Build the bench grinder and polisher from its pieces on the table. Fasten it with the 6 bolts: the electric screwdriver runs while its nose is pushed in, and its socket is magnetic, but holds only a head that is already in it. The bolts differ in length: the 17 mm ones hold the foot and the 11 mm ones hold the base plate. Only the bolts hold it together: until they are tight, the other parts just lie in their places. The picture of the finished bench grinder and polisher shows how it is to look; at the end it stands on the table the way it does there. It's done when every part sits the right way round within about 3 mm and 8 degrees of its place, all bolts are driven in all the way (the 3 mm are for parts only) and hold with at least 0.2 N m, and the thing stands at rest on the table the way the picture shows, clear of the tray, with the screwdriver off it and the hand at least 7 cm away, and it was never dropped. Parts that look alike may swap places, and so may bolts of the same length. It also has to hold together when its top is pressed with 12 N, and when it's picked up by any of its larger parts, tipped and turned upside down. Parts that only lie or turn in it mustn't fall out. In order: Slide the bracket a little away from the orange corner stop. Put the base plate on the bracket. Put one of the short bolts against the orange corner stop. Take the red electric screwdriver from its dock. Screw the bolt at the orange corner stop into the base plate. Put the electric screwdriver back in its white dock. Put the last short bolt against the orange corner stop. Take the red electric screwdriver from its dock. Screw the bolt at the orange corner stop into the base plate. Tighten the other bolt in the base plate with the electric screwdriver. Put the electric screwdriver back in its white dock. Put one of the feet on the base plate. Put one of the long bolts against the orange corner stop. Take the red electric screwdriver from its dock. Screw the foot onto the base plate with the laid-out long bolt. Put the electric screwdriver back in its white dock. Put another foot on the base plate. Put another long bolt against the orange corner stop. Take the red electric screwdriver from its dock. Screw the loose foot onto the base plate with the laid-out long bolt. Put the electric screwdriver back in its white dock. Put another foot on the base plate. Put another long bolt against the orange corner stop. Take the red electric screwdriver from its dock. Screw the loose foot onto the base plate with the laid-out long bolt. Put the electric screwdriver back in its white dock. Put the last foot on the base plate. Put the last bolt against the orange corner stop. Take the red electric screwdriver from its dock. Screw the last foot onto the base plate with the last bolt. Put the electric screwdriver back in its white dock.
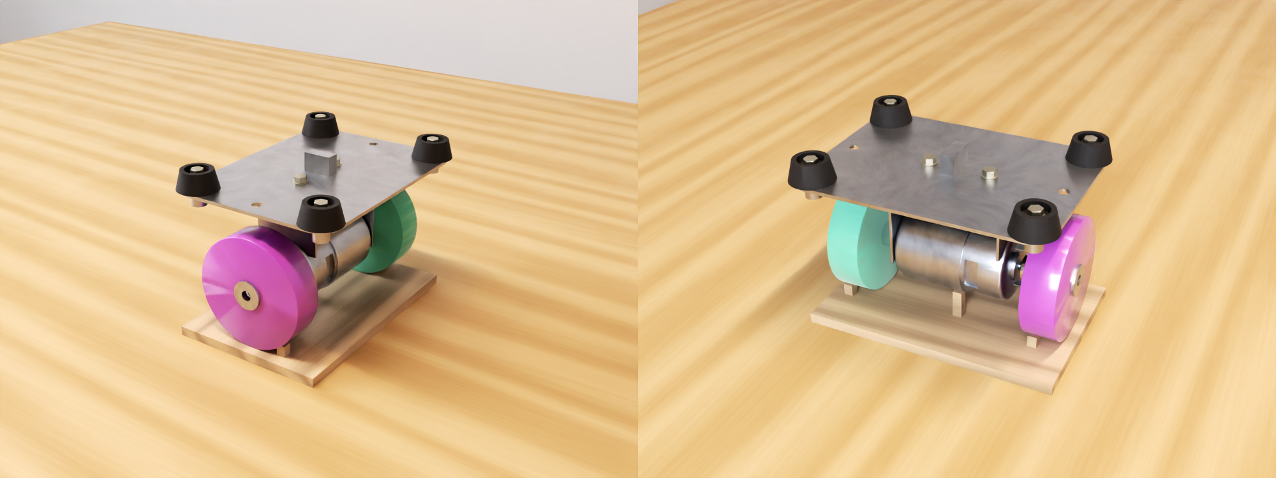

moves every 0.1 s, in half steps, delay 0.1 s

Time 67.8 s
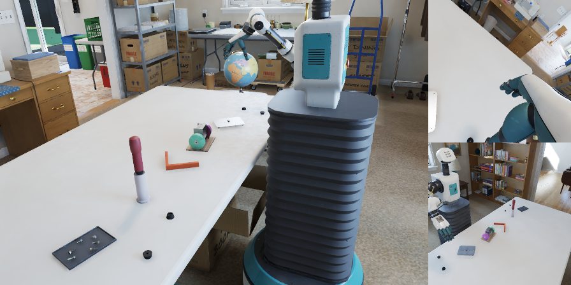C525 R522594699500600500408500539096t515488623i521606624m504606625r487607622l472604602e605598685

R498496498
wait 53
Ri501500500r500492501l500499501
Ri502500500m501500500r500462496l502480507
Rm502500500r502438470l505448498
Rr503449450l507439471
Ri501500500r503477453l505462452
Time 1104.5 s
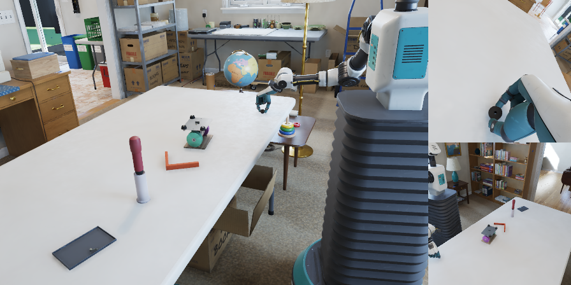C525 R556664696497600497421500561011t515528624i515563625m507545563r490543556l478542551e646608642

R495496493536500473500
R495498493536500473500
R495498493536500473500
R498500491536500473500
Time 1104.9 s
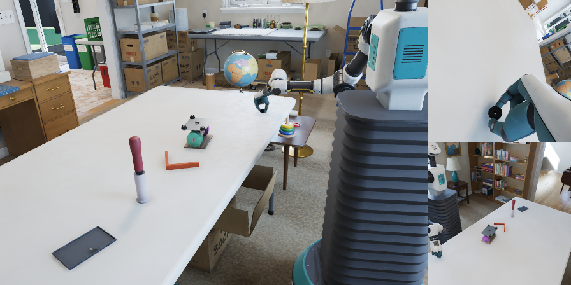C525 R556664695517596522421500561011t515528624i515563625m507545563r490543556l478542551e638615632

R497500493536500473500
R495502493536500473500
R496502491534500472500
R498502491529500477500
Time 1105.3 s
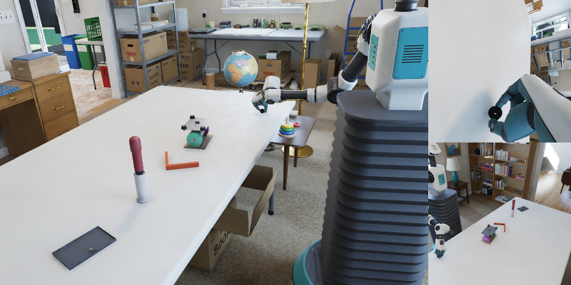C525 R556665695535582545421500561011t515528624i515563625m507545563r490543556l478542551e629619622

R497502493522500484500
R499500496512500490500
hold
hold
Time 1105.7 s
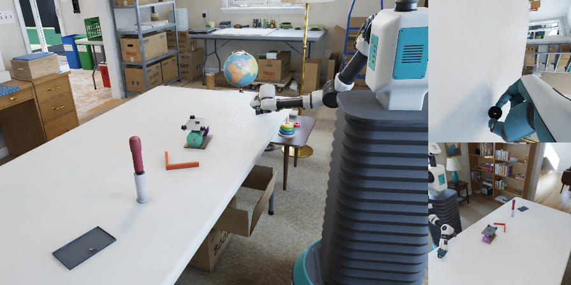C525 R555665694543572555421501561011t515528624i515563625m507545563r490543556l478542551e625620618

R502498498502500500500
hold
hold
hold
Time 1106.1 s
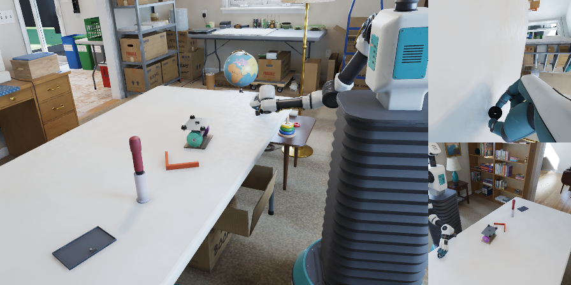C525 R555665695543571555421500561011t515528624i515563625m507545563r490543556l478542551e625620618

hold
R502498498
R502500498
R502500498
R500500498
R500500498
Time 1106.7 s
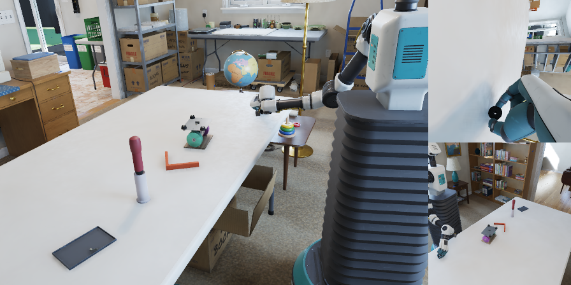C525 R556666695543571555421500561011t515528624i515563625m507545563r490543556l478542551e625620618

R500502498
R500496498
hold
hold
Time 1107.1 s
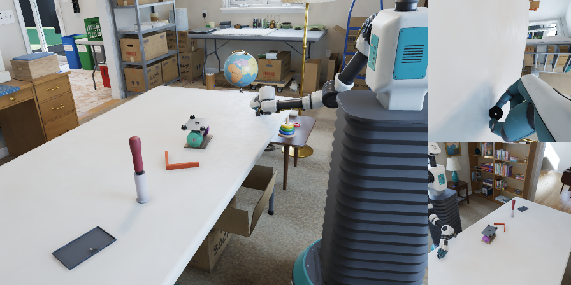C525 R555666695543571555421500561011t515528624i515563625m507545563r490543556l478542551e625620618

R502496498
hold
hold
hold
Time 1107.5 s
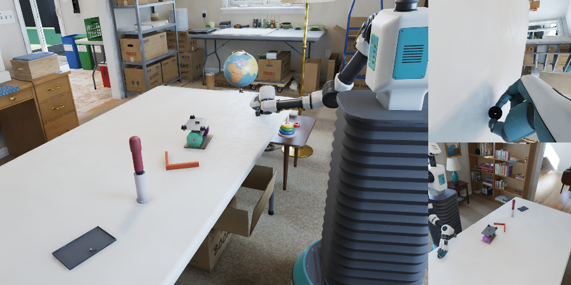C525 R556666695543571555421500561011t515528624i515563625m507545563r490543556l478542551e625620618

R500496498t501505499i501495499
Rt499500500i500499500
Rt500498500i500502500
Rt500498500i500502500
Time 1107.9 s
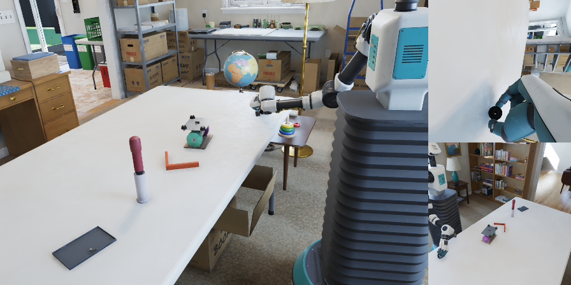C525 R556666695543571555421500561013t515527624i515564625m507545563r490543556l478542551e625620618

hold
hold
Rt500497500i500505500m500499504r500498502l500499501
Rm500499506r500498506l501498505
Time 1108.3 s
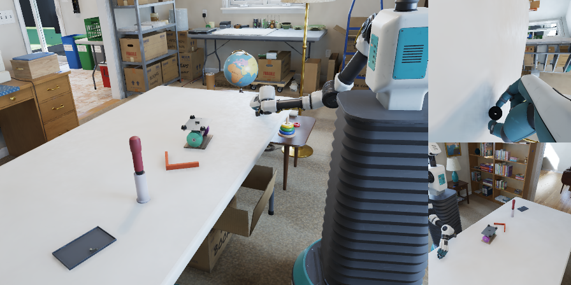C525 R556666695543571555421500561016t515525624i515567625m507544564r490542556l478542551e625620618

Ri500504500m500500506r500499505l500499504
Rm500500506r500500503l501498504
Rt500499500m500500505r500500502l501498503
Rm500499503r500500502l501499503
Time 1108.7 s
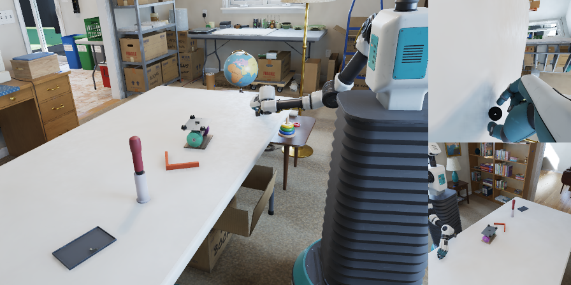C525 R556666695543571555421500561019t515523624i515571625m507544572r490541562l479539557e625620618

Rm500500502r500500502l500500502
Rr500500502
Rr500500502l500500501
Rr500500502l500500501
hold
R502496498495500503500
R504494501490500508500
